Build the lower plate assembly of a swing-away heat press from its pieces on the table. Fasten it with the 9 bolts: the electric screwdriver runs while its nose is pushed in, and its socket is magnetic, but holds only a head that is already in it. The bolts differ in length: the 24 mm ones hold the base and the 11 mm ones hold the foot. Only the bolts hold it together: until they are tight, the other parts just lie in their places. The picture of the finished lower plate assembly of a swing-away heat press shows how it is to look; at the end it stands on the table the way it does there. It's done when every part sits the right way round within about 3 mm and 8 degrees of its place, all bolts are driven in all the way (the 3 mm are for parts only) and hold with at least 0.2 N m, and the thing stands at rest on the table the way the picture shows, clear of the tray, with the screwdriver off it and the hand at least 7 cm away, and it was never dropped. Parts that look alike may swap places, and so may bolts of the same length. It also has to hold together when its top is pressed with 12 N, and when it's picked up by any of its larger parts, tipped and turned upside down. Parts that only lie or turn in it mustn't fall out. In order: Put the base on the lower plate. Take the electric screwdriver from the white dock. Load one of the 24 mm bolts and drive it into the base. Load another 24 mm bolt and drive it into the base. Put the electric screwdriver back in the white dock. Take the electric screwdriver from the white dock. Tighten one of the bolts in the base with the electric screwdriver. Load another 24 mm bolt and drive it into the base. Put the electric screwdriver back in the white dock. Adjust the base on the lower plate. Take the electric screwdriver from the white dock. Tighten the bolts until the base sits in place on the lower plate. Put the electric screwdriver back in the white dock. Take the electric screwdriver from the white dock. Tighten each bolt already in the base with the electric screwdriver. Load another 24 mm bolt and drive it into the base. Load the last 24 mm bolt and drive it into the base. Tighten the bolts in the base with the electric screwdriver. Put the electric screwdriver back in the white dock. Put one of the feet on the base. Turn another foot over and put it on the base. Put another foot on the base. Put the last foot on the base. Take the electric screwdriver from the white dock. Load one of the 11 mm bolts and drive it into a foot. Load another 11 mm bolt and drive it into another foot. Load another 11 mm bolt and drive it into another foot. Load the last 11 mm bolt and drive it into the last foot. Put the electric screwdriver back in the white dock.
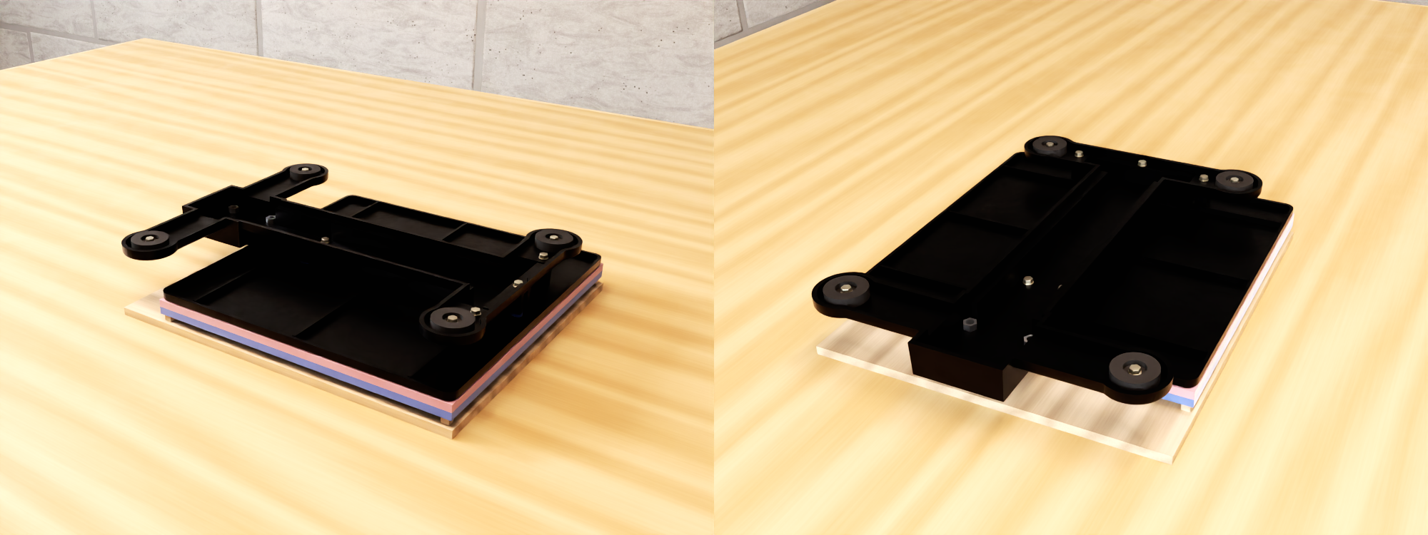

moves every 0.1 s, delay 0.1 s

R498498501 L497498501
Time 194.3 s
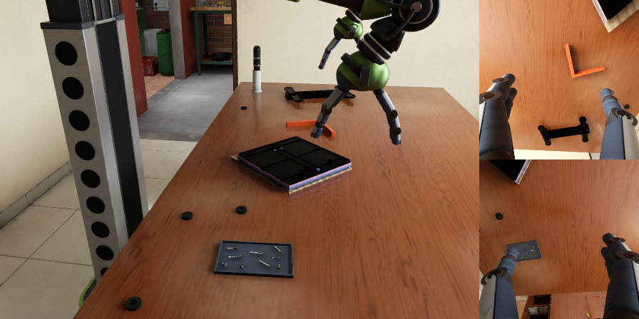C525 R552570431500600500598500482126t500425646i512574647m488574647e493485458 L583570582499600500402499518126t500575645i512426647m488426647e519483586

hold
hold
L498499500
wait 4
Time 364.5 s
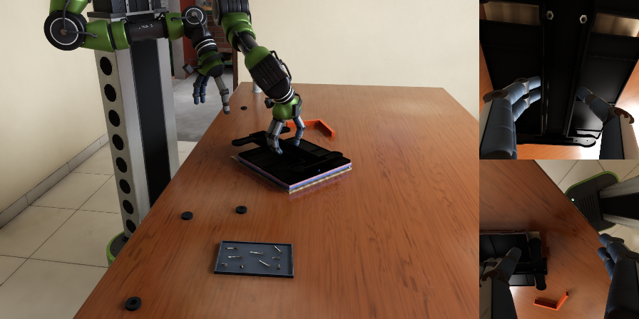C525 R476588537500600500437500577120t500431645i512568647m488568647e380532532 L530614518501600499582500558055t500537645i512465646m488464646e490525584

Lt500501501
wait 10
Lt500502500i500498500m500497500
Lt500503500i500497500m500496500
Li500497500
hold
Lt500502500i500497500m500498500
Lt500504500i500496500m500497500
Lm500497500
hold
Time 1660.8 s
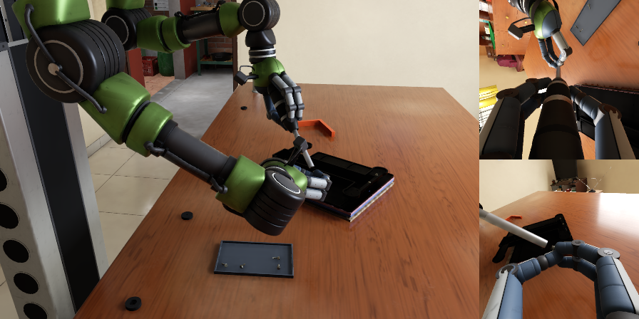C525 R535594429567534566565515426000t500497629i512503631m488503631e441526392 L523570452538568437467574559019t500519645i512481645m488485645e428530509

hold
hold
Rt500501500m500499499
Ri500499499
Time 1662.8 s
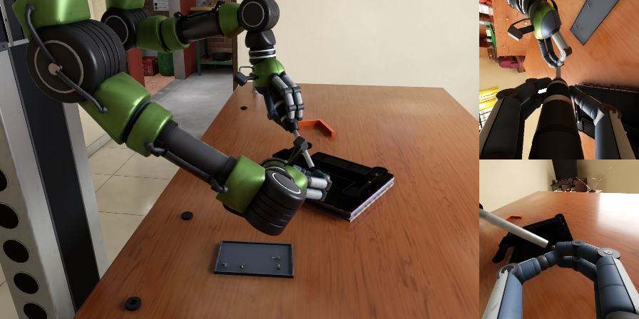C525 R535594429567534566565515426000t500497629i512503631m488503631e441526392 L523570452538567436468574559019t500519645i512481645m488485645e428530509

hold
Rt500501500i500499499m500499499
hold
hold
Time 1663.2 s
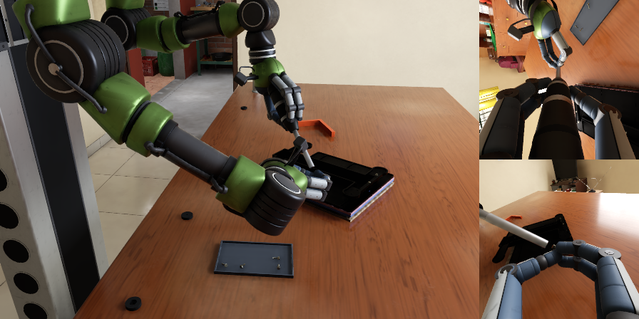C525 R535594429567534566565515426000t500496629i512504631m488504631e441526392 L523570452538567436468574559019t500519645i512481645m488485645e428530509

Rt500504497i500495497m500494497
Rt500503498i500496498m500495498
Lm500520491
Rt500499501i500501500m500501500
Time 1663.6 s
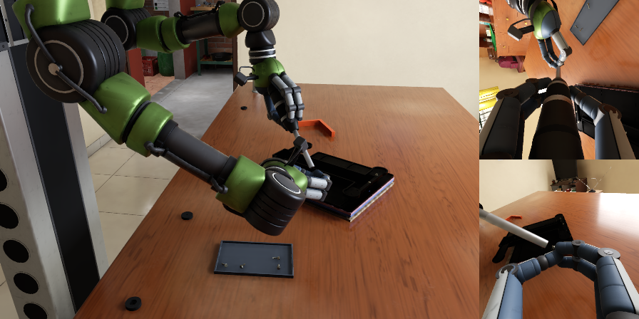C525 R535594429567534566565515426000t500497628i512503631m488503631e441526392 L523570452538567436468574559019t500519645i512481645m488485645e428530509

Rt500498501
hold
Rt500503498i500496498m500495498
Rt500501500i500499499m500499499
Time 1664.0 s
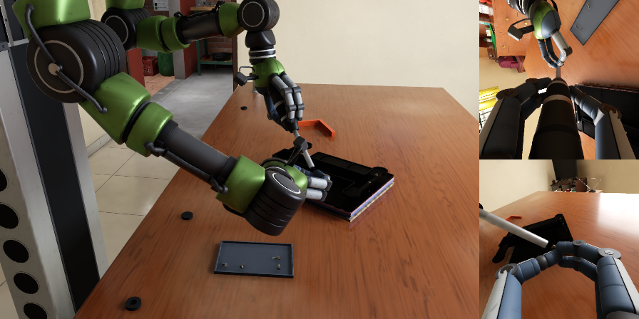C525 R535594429567534566565515426000t500495629i512504631m488504631e441526392 L523570452538567436468574559019t500519645i512481645m488485645e428530509

Rt500505497i500495497m500495497
Rt500503499i500497498m500496498
hold
Rt500499501i500501500m500501500
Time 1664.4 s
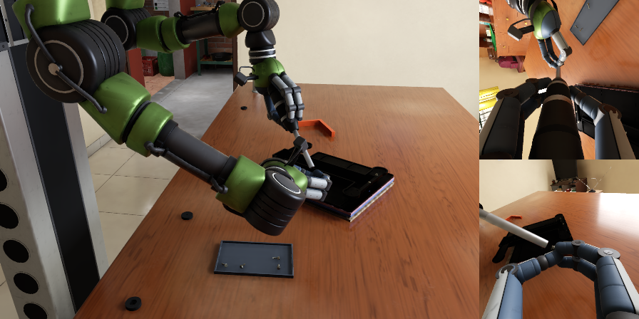C525 R535594429567534566565515426000t500497628i512503631m488503631e441526392 L523570452538567436468574559019t500519645i512481645m488485645e428530509

Rt500498501
hold
Rt500503498i500496498m500495498
Rt500501500i500499499m500499499
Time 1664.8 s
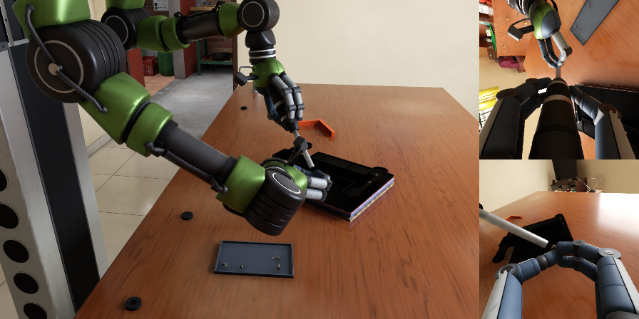C525 R535594429567534566565515426000t500496629i512504631m488504631e441526392 L523570452538567436468574559019t500519645i512481645m488485645e428530509

Rt500504498i500496498m500495498
Rt500503499m500496498
hold
Rt500498501i500501500m500501500
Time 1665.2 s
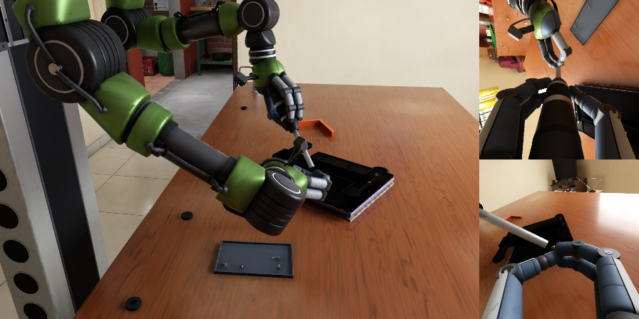C525 R535594429567534566565515426000t500497629i512503631m488503631e441526392 L523570452538567436468574559019t500519645i512481645m488485645e428530509

hold
hold
Rt500501500i500499499m500499499
hold
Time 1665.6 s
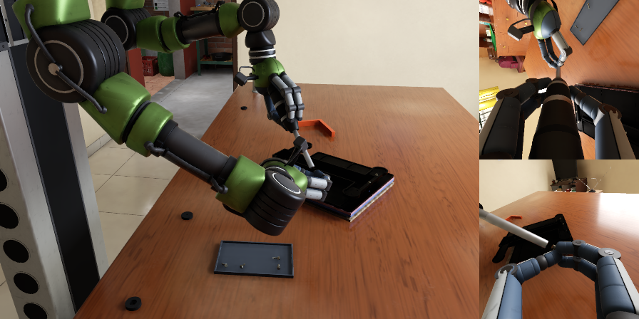C525 R535594429567534566565515426000t500495629i512504631m488504631e441526392 L523570452538567436468574559019t500519645i512481645m488485645e428530509

Rt500501499
Rt500504498i500495498m500495498
Rt500503498i500496498
Rm500496498
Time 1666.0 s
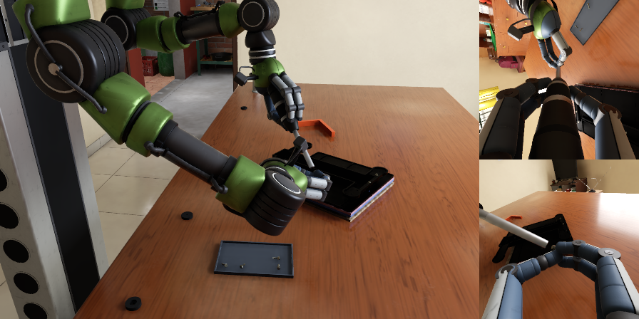C525 R535594429567534566565515426000t500497628i512503631m488503631e441526392 L523570452538567436468574559019t500519645i512481645m488485645e428530509

Rt500498501i500501500m500501500
hold
Rt500499501
Ri500500499m500499499
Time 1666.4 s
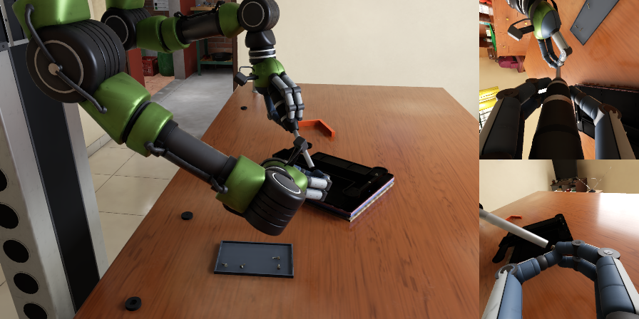C525 R535594429567534566565515426000t500495629i512504631m488504631e441526392 L523570452538567436468574559019t500519645i512481645m488485645e428530509

Rt500501500i500499499
Rt500501499
hold
Rt500504498i500495498m500495498
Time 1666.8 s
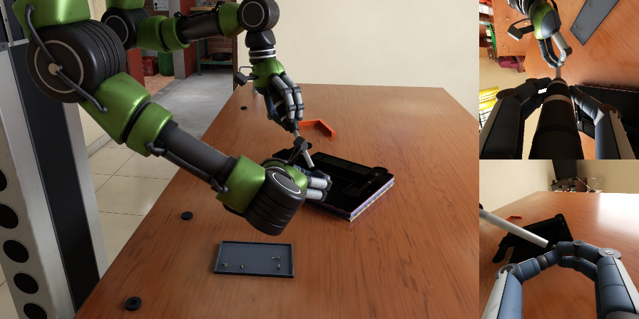C525 R535594429567534566565515426000t500496629i512504631m488504631e441526392 L523570452538567436468574559019t500519645i512481645m488485645e428530509

Ri500496498
Rt500503499m500496498 L500500499
Rt500498501i500501500m500501500 L500502497500499500500
L501503496
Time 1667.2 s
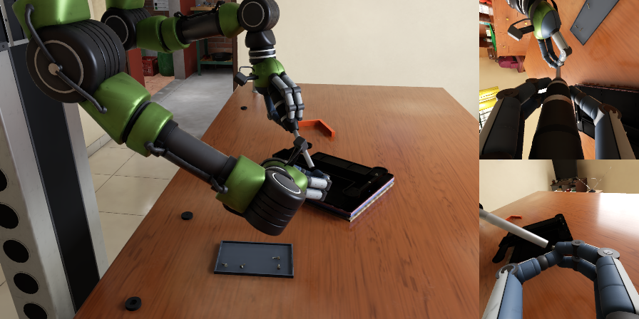C525 R535594429567534566565515426000t500497629i512503631m488503631e441526392 L523571451538567436468574559019t500519645i512481645m488485645e428530509

L501503496
Rt500501500i500500499m500499499 L501502497
Ri500499499 L500501498
L500501498499497503500
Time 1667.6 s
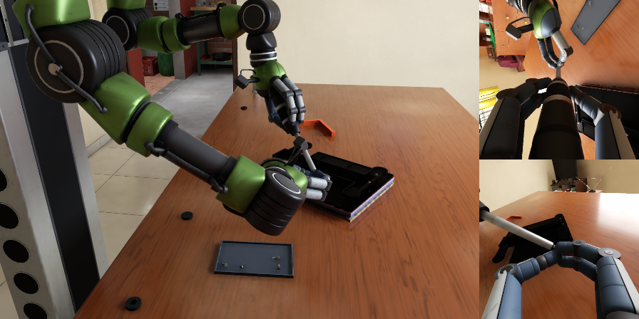C525 R535594429567534566565515426000t500496629i512504631m488504631e441526392 L524572450538567437467574559019t500519645i512481645m488485645e429530508

Rt500504498i500495498m500495498 L500500499496492508500
Rt500503498i500496498 L499500499491482518500
L499500500486473527500
L499500500482466534500
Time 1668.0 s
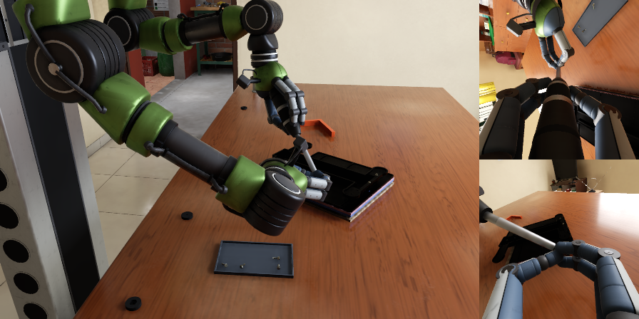C525 R535594429567534566565515426000t500497629i512503631m488503631e441526392 L524572450538568437454573550019t500519645i512481645m488485645e431530507

L499500500480462537500
L498499500479461539500
R499499501t500498501i500501500m500501500 L498499500479460539500
L498499500479460539500
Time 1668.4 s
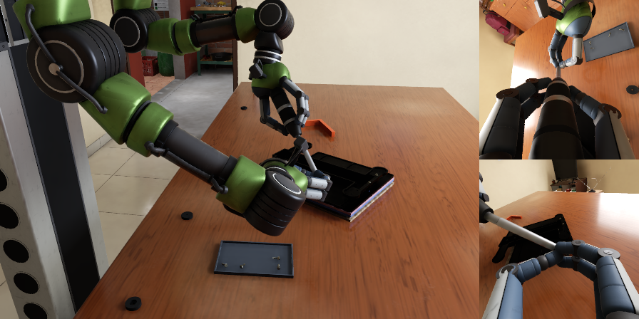C525 R535594429567534566565515426000t500497628i512503631m488503631e441526392 L524572450537569438416554509019t500519645i512481645m488485645e435530506

L498500500479460539500
Rt500501500i500499499m500499499 L498500500478461539500
L498499499478461539500
L498499499478460539500
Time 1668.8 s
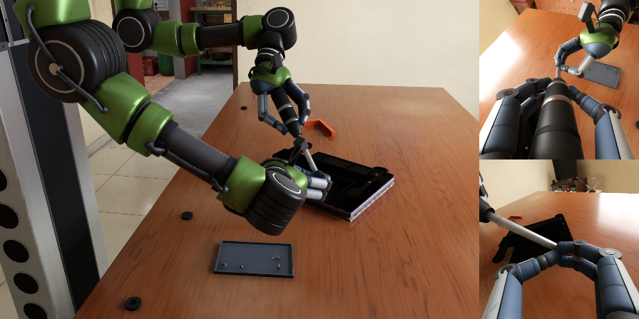C525 R535594430567534566565516426000t500496629i512505632m488504631e441526392 L524573449535569437408513462019t500519645i512481645m488484645e435530506

Rt500499500 L498499499479460539500
R499499500 L498499500479460539500
L498499500478461539500
Rt500505497i500493496m500494497 L498499500478460539500
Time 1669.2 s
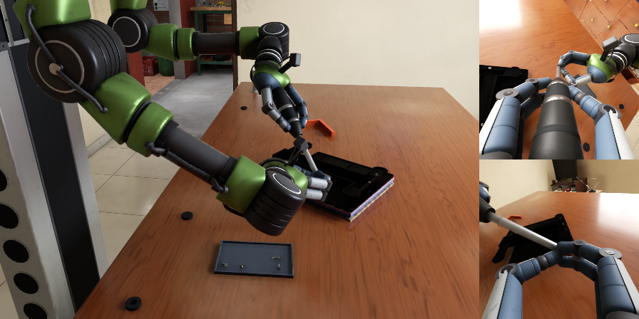C525 R535594430567534566565515426000t500496628i512505632m488504631e441526392 L524572449534569436437467430019t500519645i512481645m488485645e429530506

L499499499478460539500
L499499499479460539500
Rt500502499i500497498m500497498 L499499499479460539500
Rt500498501i500500499m500501500 L499499500479460539500
